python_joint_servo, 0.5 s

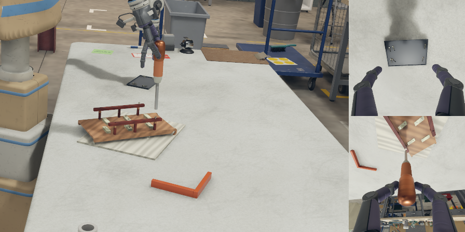R joints 109 13 -104 72 -68 -1 53, 574 -143 286, 44 8 -89, -14 99 2, 29, tips 0 -24 145, 0 22 146. L joints 90 51 -106 93 -73 -2 38, 389 385 99, 0 0 -100, 6 100 0, 114, tips 0 65 146, 0 -65 147. Torso joints 525. Base. Camera 1027 -1787 739, -21 91 -36, 96 26 9
right.servo_j([1.905, 0.229, -1.810, 1.255, -1.195, -0.011, 0.919])
right.gripper.move(0.029)
right.move_thumb(0.000, -0.024, 0.145)
right.move_index(0.000, 0.022, 0.146)
left.servo_j([1.567, 0.899, -1.855, 1.626, -1.268, -0.029, 0.659])
left.gripper.move(0.114)
left.move_thumb(0.000, 0.065, 0.146)
left.move_index(0.000, -0.065, 0.147)
torso.move(0.525)
base.move(0.000, 0.000, 0.000)

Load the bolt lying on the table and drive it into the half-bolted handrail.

right.servo_j([1.907, 0.229, -1.809, 1.256, -1.196, -0.010, 0.919])
right.gripper.move(0.014)
right.move_thumb(0.000, 0.000, 0.135)
right.move_index(0.000, -0.011, 0.130)
left.servo_j([1.564, 0.890, -1.855, 1.624, -1.267, -0.029, 0.657])
left.gripper.move(0.091)
left.move_thumb(0.000, 0.053, 0.146)
left.move_index(0.000, -0.054, 0.147)
